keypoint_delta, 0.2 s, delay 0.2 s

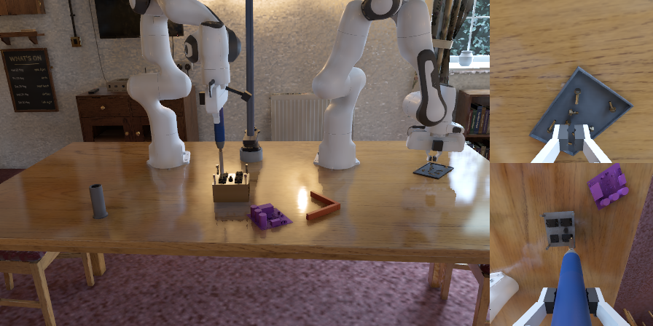R -96 294 1260, 0 100 1, -11 1 -99, 33. L 707 538 1489, -3 100 2, 98 3 -20, 7. Camera 585, -1 34 94, 100 4 0

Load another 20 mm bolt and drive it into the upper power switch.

R500499500497500468504500532 L506506523511498493503500496
